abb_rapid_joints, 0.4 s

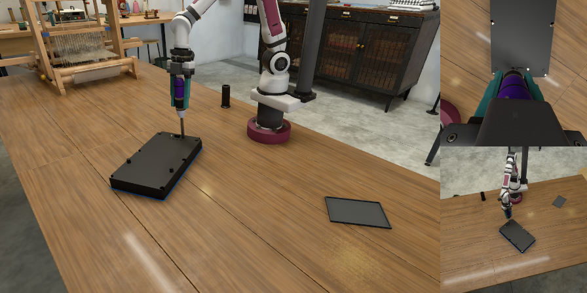R joints 28 12 120 0 50 -78, 325 -127 176, 17 9 -98, 46 -89 0, 35. Camera 803 615 538, -57 -64 -52, -75 66 1
MoveAbsJ [27.6,11.8,119.7,0.1,49.9,-77.6], vmax, fine, tool0;
g_MoveTo 35.1;

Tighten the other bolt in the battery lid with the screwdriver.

MoveAbsJ [27.8,10.0,118.2,-1.1,53.6,-78.3], vmax, fine, tool0;
g_MoveTo 0.0;
